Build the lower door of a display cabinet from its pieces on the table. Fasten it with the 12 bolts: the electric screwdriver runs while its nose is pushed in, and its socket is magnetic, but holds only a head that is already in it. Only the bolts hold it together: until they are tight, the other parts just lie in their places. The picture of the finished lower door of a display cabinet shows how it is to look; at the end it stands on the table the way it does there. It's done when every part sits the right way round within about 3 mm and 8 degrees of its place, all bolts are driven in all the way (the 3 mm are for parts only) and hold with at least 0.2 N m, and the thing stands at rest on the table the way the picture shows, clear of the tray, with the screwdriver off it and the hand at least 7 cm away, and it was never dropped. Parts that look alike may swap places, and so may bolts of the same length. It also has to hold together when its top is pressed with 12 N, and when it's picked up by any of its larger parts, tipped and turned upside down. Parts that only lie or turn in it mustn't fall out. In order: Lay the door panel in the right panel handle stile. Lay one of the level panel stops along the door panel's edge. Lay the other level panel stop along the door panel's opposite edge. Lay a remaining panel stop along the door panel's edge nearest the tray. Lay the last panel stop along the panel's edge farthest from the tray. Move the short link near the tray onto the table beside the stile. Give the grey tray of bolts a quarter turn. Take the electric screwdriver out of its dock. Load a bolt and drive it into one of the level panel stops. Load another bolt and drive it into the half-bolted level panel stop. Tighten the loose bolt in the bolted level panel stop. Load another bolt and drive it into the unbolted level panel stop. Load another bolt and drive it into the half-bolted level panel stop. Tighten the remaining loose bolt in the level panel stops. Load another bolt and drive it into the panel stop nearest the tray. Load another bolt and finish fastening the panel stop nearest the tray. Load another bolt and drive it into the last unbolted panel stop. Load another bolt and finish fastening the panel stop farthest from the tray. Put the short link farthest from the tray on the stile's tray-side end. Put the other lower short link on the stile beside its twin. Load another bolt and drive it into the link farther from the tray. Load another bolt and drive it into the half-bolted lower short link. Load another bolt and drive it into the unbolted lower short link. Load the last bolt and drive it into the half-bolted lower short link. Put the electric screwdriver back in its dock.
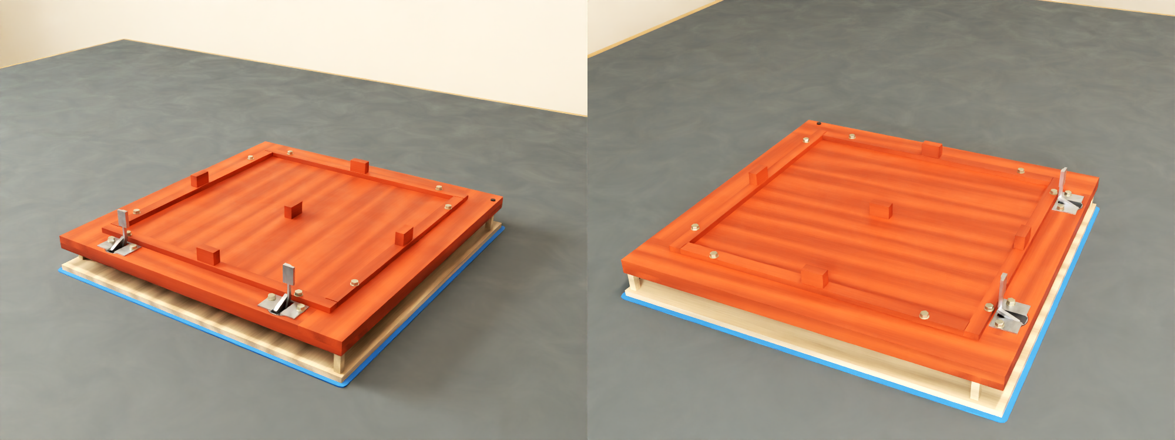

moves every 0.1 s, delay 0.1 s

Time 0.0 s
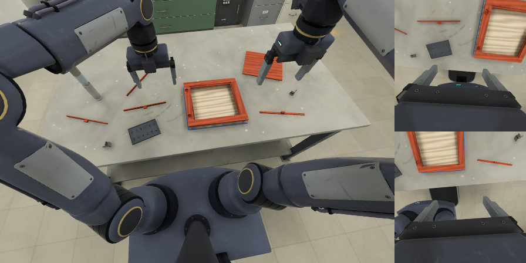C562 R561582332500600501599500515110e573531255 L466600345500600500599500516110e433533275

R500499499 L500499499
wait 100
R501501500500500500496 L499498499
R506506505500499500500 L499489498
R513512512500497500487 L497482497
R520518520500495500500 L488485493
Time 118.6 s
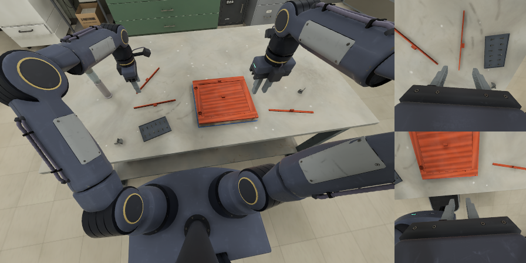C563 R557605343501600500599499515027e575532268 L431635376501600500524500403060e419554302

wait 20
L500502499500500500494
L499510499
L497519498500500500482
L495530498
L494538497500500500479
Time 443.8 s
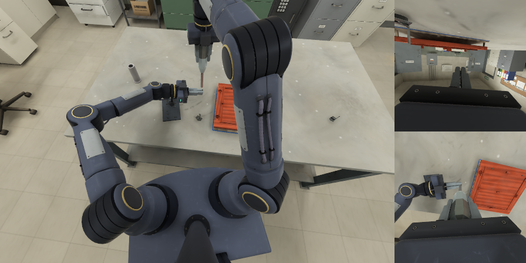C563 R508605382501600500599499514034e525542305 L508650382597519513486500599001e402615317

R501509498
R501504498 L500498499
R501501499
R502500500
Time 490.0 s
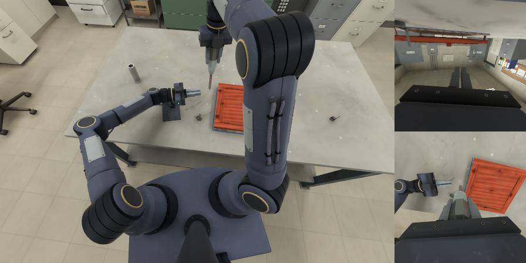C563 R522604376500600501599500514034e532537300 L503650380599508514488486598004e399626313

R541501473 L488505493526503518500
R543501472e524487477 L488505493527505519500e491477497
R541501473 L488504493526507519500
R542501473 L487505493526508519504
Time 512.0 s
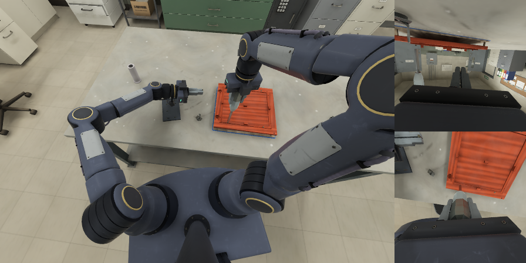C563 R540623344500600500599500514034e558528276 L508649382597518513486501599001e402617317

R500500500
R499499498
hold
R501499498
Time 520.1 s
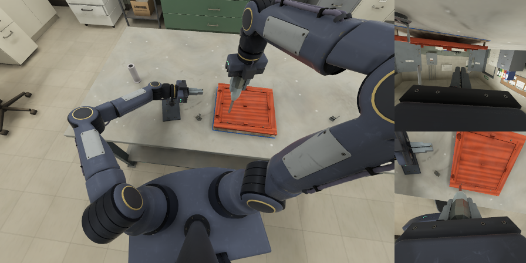C562 R535603349500600500599500514034e557528275 L508649382597518513486501599001e402617317

R468493536
R467496537
R466496537
R465496537e461517535
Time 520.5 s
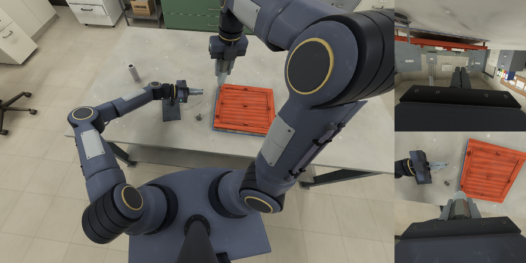C563 R519601367500600500599500514034e539531289 L508649382597518513486501599001e402617316

R466496537
R469497535
R477497527
R485497517
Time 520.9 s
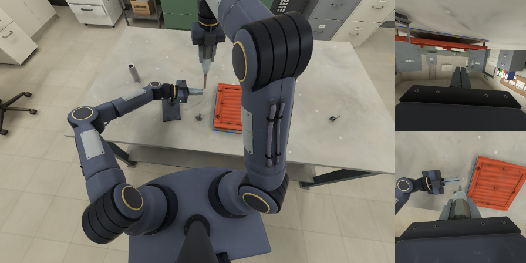C563 R508600379500600500599500514034e527540303 L508650382597518513486501599001e402617316

R493497509
hold
hold
hold
hold
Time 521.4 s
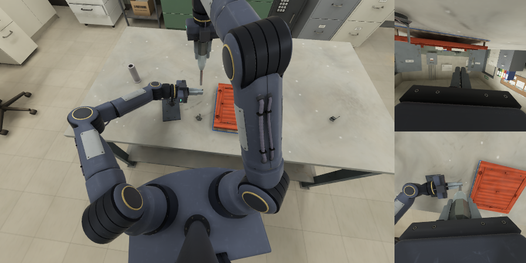C563 R506600382500600501599500514034e525542306 L508649382597518513486501599001e402617316

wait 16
R502502498
R505509498
R507514498
R506515498
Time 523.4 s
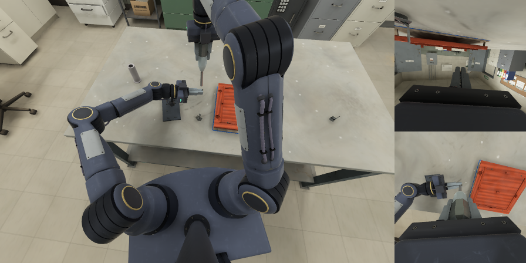C563 R507603382500600500599500514034e526542305 L508649382597518513486501599001e402617316

R503511497
R501505497
R500501498
R501500500
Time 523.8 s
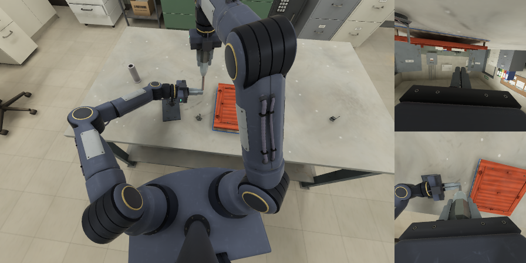C563 R508608381500600501599500514034e526542305 L508650382597518513486501599001e402617316

R501500501 L500498499
R500500500
R499500499
R500501499
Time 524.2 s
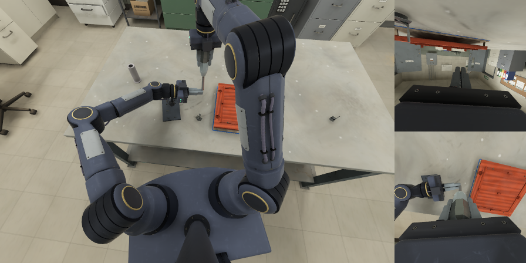C563 R508608382500600500599500514034e526542305 L508649382597518513486501599001e402617316

R501503499
R501504499 L501498499
R501504498 L501497499501500498500
R500504498 L501497499501500495500
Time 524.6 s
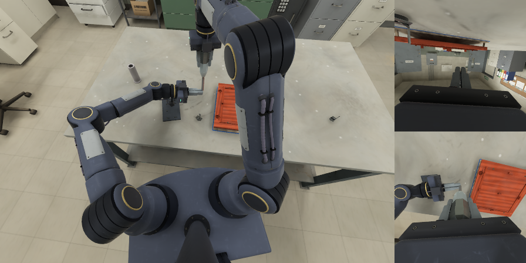C563 R508609382500600500599500514034e526542305 L508650382597518514486500599001e402617316

R500504499 L501497499501500492500
L501496499502500491500
L501496499502500491500
L501497499501500491500
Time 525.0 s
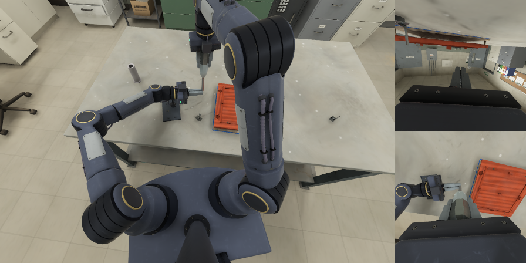C563 R508610382500600500599500514034e526542305 L509650382599509514486500599001e402625315

L501497499501500493500
hold
hold
R501499498
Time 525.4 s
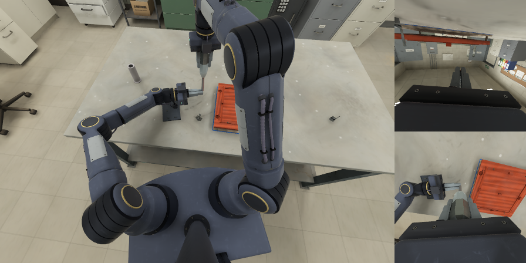C563 R508610382500600500599500514034e526542305 L509650382599502514486500599002e402629315

R501498498
R500497498
R500498499
hold
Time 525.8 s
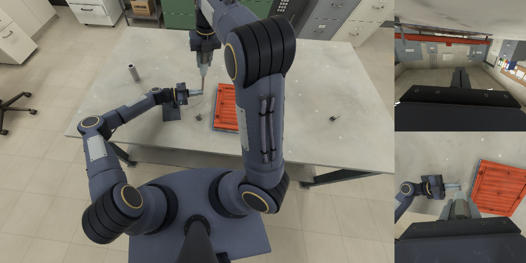C563 R508609382500600501599500514034e526542305 L509649382599501514486500599001e402629315

hold
L501499499500500499500
hold
L500499499
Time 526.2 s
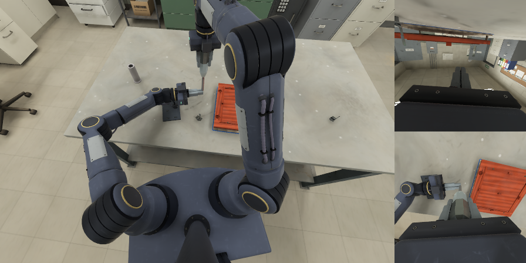C563 R508609382500600501599500514034e526542305 L509649382599501514486500599001e403630314

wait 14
R501498499
L501499499500500500514
L501500499500500500506
hold
hold
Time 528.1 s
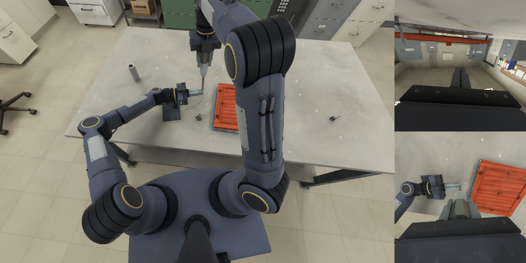C563 R508609382500600500599500514034e526542305 L509649382599500514486501599005e403630314

L500499499
hold
hold
hold
hold
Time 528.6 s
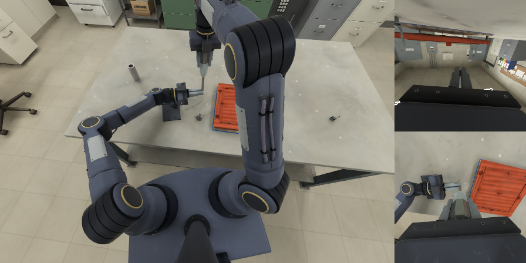C563 R508609382500600501599500514034e526542305 L509649382599500514486501599004e403630314

hold
R500496499
R500494498
R501491498
R502488499
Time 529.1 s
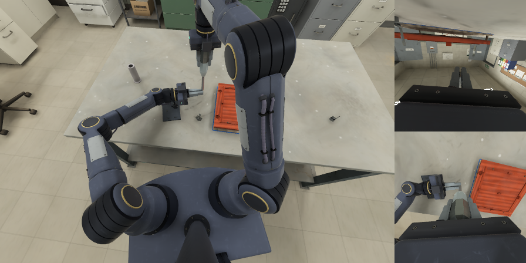C563 R508608382500600501599500514034e526542305 L509649382599500514486501599004e403630314

R505488500
R509490500
R511493500
R511495500
